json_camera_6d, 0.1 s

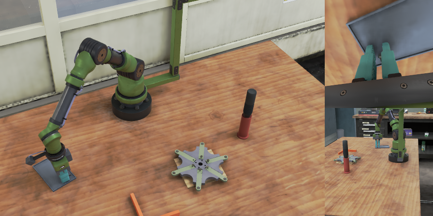R -354 246 1600, 5 71 71, -50 -60 63, 15. Camera 1290, 3 -73 -68
{"arm": {"position": [-0.354, 0.246, 1.600], "rotation": [-0.867, 0.381, -0.322, -0.496, -0.596, 0.631], "gripper": 0.015}}

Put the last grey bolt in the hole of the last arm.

{"arm": {"position": [-0.354, 0.247, 1.602], "rotation": [-0.867, 0.380, -0.322, -0.496, -0.596, 0.632], "gripper": 0.000}}
